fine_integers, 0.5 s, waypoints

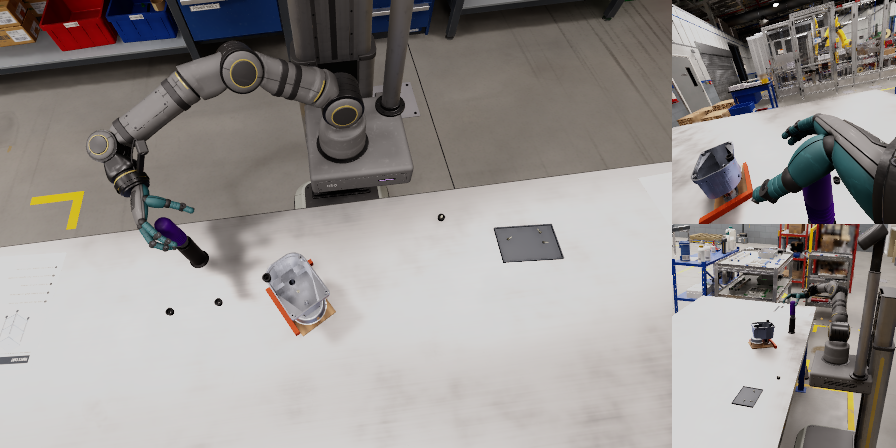R 379 -364 211, 29 81 -51, 95 -30 7, 72, tips 13 -3 105, 18 81 105, 3 81 105. Base. Camera 753 -54 870, -46 1 -89, 10 99 -4
37933,-36440,21092,-18631,-14284,-11202,7190,1306,-312,10487,1768,8146,10546,314,8128,10522,0,0,0

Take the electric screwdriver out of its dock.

35064,-40975,16892,-18150,-10867,-13471,7236,1307,-346,10481,1759,8194,10567,319,8137,10525,-14,66,0
